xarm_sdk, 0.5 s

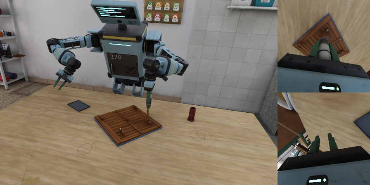R 492 -352 135, 46 -45 -77, -24 77 -59, 28. L 557 322 182, 1 0 -100, 100 0 1, 31. Base. Camera 1493 474 646, -89 -20 -41, -24 97 4
right.set_servo_cartesian([491.7, -351.9, 135.2, -142.4, 14.1, -152.2])
right.set_gripper_position(215)
left.set_servo_cartesian([556.9, 322.3, 182.0, 179.7, -0.1, 90.2])
left.set_gripper_position(238)
base.move(0.0, 0.0, 0.0)

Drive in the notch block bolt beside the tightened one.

right.set_servo_cartesian([491.6, -352.0, 135.2, -142.4, 14.1, -152.2])
left.set_servo_cartesian([557.1, 322.4, 184.6, 179.7, -0.4, 90.1])
left.set_gripper_position(0)
